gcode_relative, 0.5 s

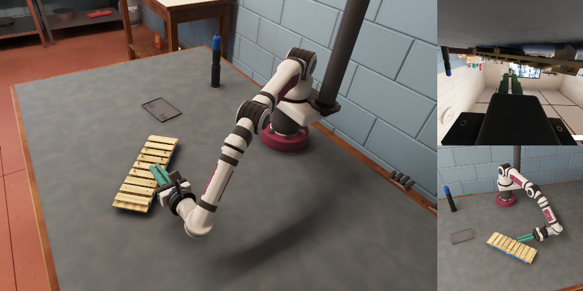R 483 -11 68, 3 -99 -13, 100 3 2, 6. Camera 667 580 685, -42 -63 -66, -85 53 4

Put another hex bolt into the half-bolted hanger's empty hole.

G91 G1 X0.2 Y0.6 Z-7.3 A-0.1 B0.5 C0.2 S0.4
